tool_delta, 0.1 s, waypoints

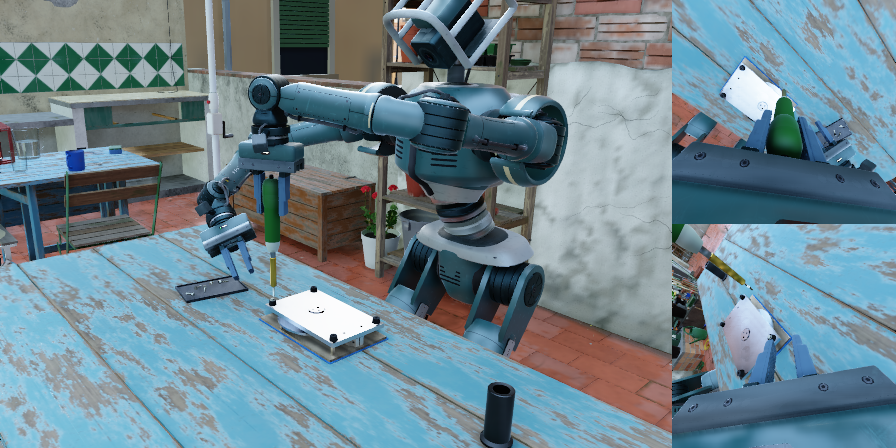R -197 473 1189, 40 59 -70, -90 39 -19, 24. L -116 297 1062, 0 100 -1, -94 0 34, 34. Base. Camera 567, 0 30 96, 100 -1 0

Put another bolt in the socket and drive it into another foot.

R455519461473468543500 L513433510500499500466 B500500500
